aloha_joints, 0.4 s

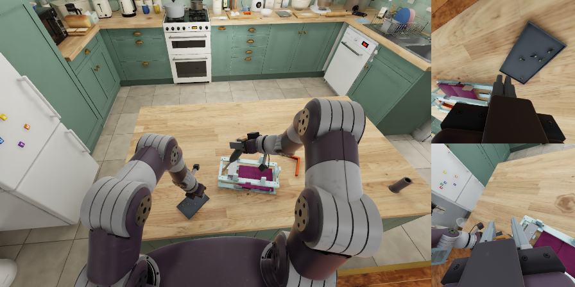R joints 14 14 43 98 -81 -47 52, 513 -138 337, 56 60 -57, 53 -79 -31, 35. L joints -16 43 49 78 -91 -14 -102, 414 30 85, 8 -28 -96, 51 84 -20, 6. Torso joints 822. Base. Camera 20 -8 934, 64 -6 -76, -9 -100 0
[-0.283, 0.757, 0.847, 1.369, -1.586, -0.252, -1.775, 0.06, 0.251, 0.242, 0.754, 1.712, -1.407, -0.823, 0.914, 0.38, 0.822, 0.000, 0.000, 0.000]

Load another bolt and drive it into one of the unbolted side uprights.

[-0.350, 0.709, 0.713, 1.579, -1.287, -0.121, -1.303, 0.09, 0.254, 0.262, 0.646, 1.671, -1.569, -0.739, 1.009, 0.27, 0.822, 0.000, 0.000, 0.000]
